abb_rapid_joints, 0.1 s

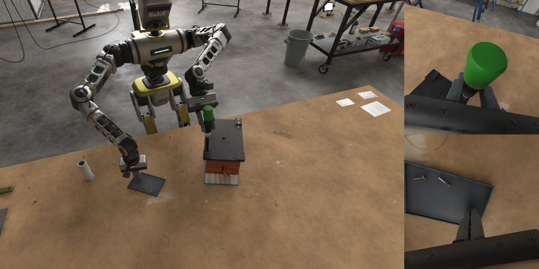R joints 78 46 -103 72 -91 67 44, 510 -324 17, 0 0 -100, -31 -95 -1, 2. L joints 114 1 -116 64 -104 48 67, 668 -43 337, 78 -14 -61, -17 -98 0, 29. Torso joints 395. Base. Camera 1238 -380 960, -62 34 -71, 48 88 0
T_ROB_R: MoveAbsJ [78.1,46.5,-103.1,71.5,-90.6,66.8,44.4], vmax, fine, tool0;
T_ROB_R: g_MoveTo 1.8;
T_ROB_L: MoveAbsJ [114.4,0.7,-116.3,63.7,-104.1,48.1,67.0], vmax, fine, tool0;
T_ROB_L: g_MoveTo 29.0;
Set_torso [395.0];
Set_base [0.0,0.0,0.0];

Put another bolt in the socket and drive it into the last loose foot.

T_ROB_R: MoveAbsJ [80.2,47.5,-102.3,73.7,-89.8,69.3,44.1], vmax, fine, tool0;
T_ROB_R: g_MoveTo 3.3;
T_ROB_L: MoveAbsJ [114.0,0.6,-116.5,63.6,-104.4,47.9,67.2], vmax, fine, tool0;
T_ROB_L: g_MoveTo 0.2;
